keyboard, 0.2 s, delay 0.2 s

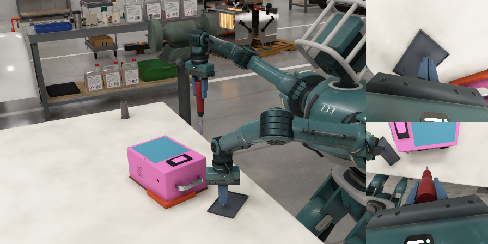R 40 506 1527, -2 100 -2, -68 1 74, 34. L 99 801 1246, 0 100 0, -100 0 5, 1. Base. Camera 833, -2 38 93, 100 5 0

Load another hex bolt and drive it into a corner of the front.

R> x34 L> x1
